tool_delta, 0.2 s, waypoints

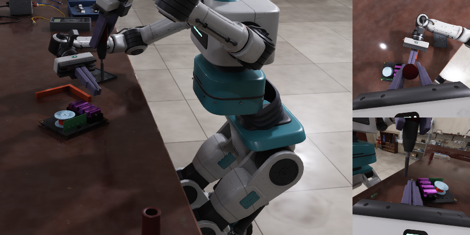R -225 687 1669, 57 31 -76, -80 0 -60, 2. L -216 534 1686, -37 91 21, 49 0 87, 37. Base. Camera 758, 2 42 91, 100 -4 0

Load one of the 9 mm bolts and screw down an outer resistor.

R485482499502505500498 L498500503500500500488 B500500500
